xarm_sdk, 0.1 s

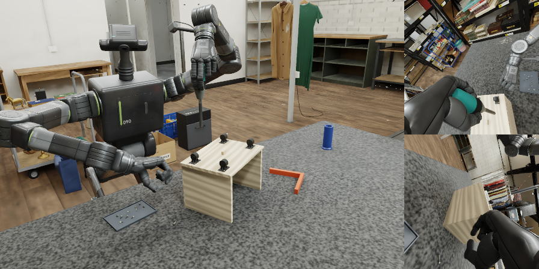R 568 -112 109, 46 35 -81, -23 93 27, 1, tips 18 35 107, 18 59 108, 6 44 74, -10 40 66, -21 39 60. L 542 46 401, -1 0 -100, -77 64 1, 29, tips 16 -23 125, 24 -67 125, 6 -67 125, -10 -43 56, -22 -42 51. Base. Camera 1336 -492 600, -77 53 -35, 57 82 -4
right.set_servo_cartesian([568.1, -112.5, 109.5, 161.4, 31.0, -176.0])
right.set_gripper_position(13)
right.move_thumb(17.6, 34.7, 106.6)
right.move_index(18.4, 58.8, 107.7)
right.move_middle(6.1, 43.6, 74.4)
right.move_ring(-9.7, 40.2, 65.8)
right.move_little(-21.2, 39.3, 59.7)
left.set_servo_cartesian([542.4, 45.8, 401.4, 179.7, -0.3, -130.0])
left.set_gripper_position(257)
left.move_thumb(16.0, -22.8, 124.7)
left.move_index(23.7, -66.7, 125.2)
left.move_middle(6.5, -66.7, 125.1)
left.move_ring(-10.0, -42.5, 56.0)
left.move_little(-21.6, -41.5, 51.1)
base.move(0.0, 0.0, 0.0)

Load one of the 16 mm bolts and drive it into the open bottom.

right.set_servo_cartesian([589.0, -117.6, 84.6, 166.3, 16.5, -183.5])
right.set_gripper_position(12)
right.move_thumb(17.4, 35.6, 106.4)
right.move_index(18.6, 58.6, 108.2)
right.move_middle(5.8, 43.6, 74.0)
right.move_ring(-9.8, 40.2, 65.9)
right.move_little(-21.1, 39.3, 59.8)
left.set_servo_cartesian([542.4, 45.7, 402.9, 179.7, -0.3, -130.0])
left.set_gripper_position(126)
left.move_thumb(18.9, -50.7, 115.7)
left.move_index(21.4, -52.0, 120.4)
left.move_middle(6.2, -55.0, 120.7)
left.move_ring(-10.1, -42.0, 56.2)
left.move_little(-21.0, -40.8, 51.4)
base.move(0.1, -0.1, 0.0)
